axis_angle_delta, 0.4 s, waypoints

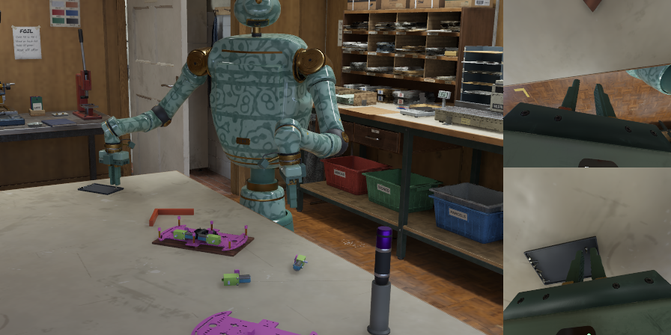R 351 -454 33, 0 0 -100, -6 100 0, 13. L 472 367 109, -6 6 -100, -79 -62 1, 28. Base. Camera 2063 1158 626, -84 -49 -23, -51 86 1

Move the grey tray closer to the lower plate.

right position: 0.5 -0.9 0.6; rotation: -0.03 -0.01 1.00 15.8; gripper: 4.0
left position: 0.0 0.0 0.0
